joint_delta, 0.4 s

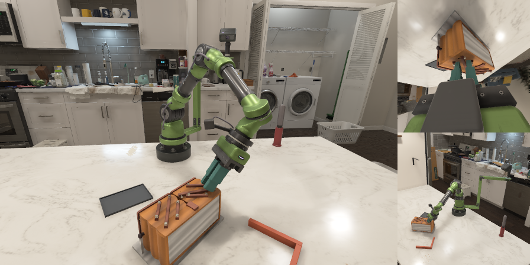R joints 2 38 -23 86 -44 81 -90, 388 -247 128, -32 -46 -83, 81 -58 0, 14. Camera 634 -599 417, -59 74 -33, 78 62 0

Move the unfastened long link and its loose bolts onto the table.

R501503502502502494504500
